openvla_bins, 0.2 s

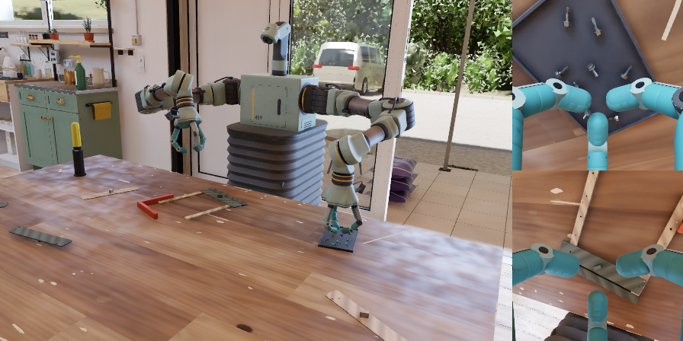R -212 -64 1403, 18 98 -9, -45 16 88, 34, tips 0 -25 132, 22 13 133, -21 12 132. L 235 177 1196, -2 96 29, 92 13 -36, 15, tips 0 17 132, 13 -7 131, -13 -8 131. Base. Camera 536, 3 -96 -29

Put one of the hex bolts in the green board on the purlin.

128 128 128 128 128 128 61 128 128 128 128 128 128 128 128 128 128 132 130 128 125 127 0 128 121 124 119 133 122 137 133 122 128 128 128
